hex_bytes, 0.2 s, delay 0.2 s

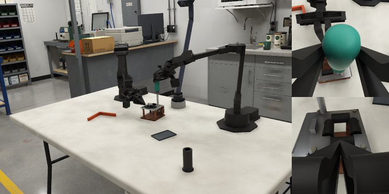R -47 548 1717, 71 47 -53, -60 0 -80, 0. L 41 397 1687, -53 63 57, 74 0 68, 34. Camera 632, -2 28 96, 100 6 0

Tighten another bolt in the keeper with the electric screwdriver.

800800800800800800FFF8308358127EE806818A2F
